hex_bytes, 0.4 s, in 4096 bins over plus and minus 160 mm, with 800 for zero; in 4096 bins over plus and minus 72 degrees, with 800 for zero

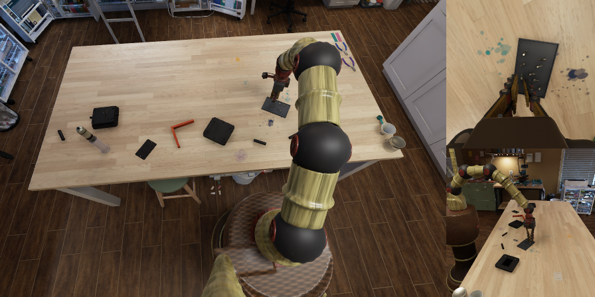R 293 919 738, 5 99 9, -26 10 -96, 13. Base. Camera 964, 0 91 41, 100 0 0

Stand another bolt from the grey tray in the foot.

7F980B838800800800E6E800800800
